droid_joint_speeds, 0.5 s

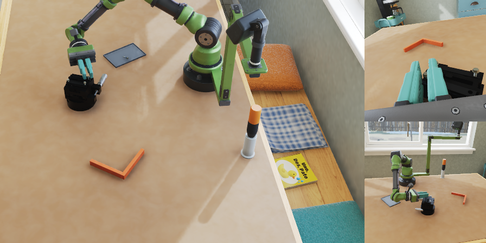R joints 23 58 13 80 18 117 2, 447 85 123, -20 97 -13, 98 20 2, 13. Camera 364 1585 1354, -13 -70 -70, -99 14 4

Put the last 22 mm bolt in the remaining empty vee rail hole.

[0.01, -0.07, -0.01, 0.02, -0.02, 0.01, 0.02, 0.86]
